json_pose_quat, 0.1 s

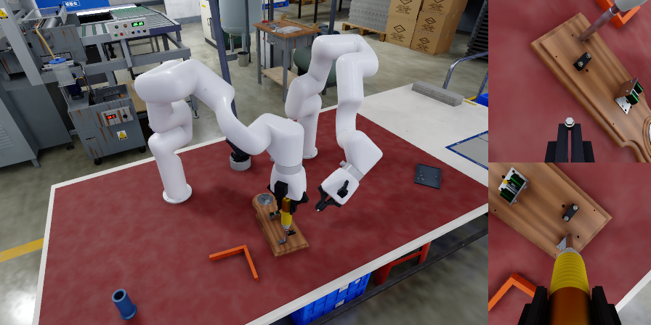R 506 -50 201, 0 0 -100, 83 56 1, 34. L 467 123 81, 4 -78 -62, -70 -47 54, 2. Camera 1057 -404 858, -74 30 -60, 41 91 -6
{"right": {"position": [0.506, -0.050, 0.201], "rotation": [0.000, 0.472, 0.882, 0.003], "gripper": 0.034}, "left": {"position": [0.467, 0.123, 0.081], "rotation": [0.395, 0.837, -0.331, 0.183], "gripper": 0.002}}

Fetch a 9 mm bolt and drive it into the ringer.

{"right": {"position": [0.505, -0.050, 0.196], "rotation": [0.000, 0.472, 0.882, 0.005], "gripper": 0.021}, "left": {"position": [0.464, 0.101, 0.082], "rotation": [0.396, 0.800, -0.392, 0.222], "gripper": 0.000}}
